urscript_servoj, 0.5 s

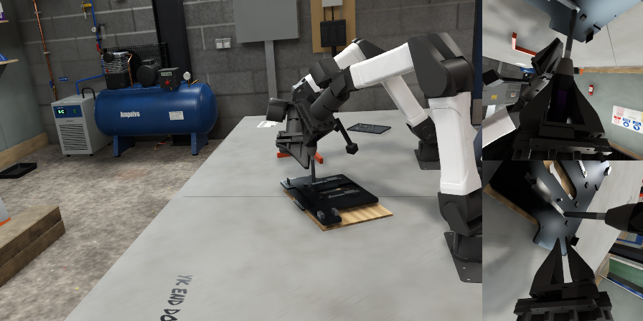R joints 13 31 90 45 48 25, 429 -85 66, 3 70 -71, 11 71 70, 11. L joints 44 11 99 19 90 -1, 408 -36 153, 56 -55 -62, 70 71 0, 30. Camera 276 1222 540, 25 -91 -32, -97 -23 -10
servoj([0.2209, 0.5458, 1.5627, 0.7771, 0.8302, 0.4443]) # right
rq_move(218) # right
servoj([0.7664, 0.1877, 1.7217, 0.3348, 1.5653, -0.0092]) # left
rq_move(154) # left

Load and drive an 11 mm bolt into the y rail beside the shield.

servoj([0.7665, 0.1880, 1.7295, 0.3273, 1.5653, -0.0092]) # left
rq_move(188) # left
